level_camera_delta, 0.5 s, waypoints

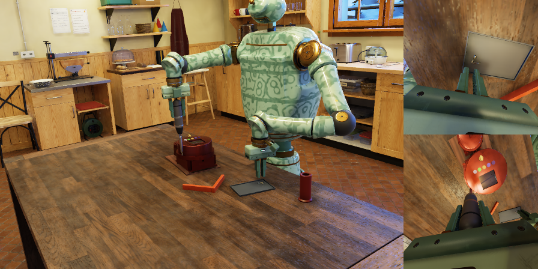R -120 352 1490, 2 100 2, 97 -3 24, 36. L 199 578 1339, 0 100 1, -96 0 -29, 11. Base. Camera 615, -2 29 96, 100 6 0

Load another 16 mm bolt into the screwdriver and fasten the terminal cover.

R501504500500500500490 L500500500 B500500500
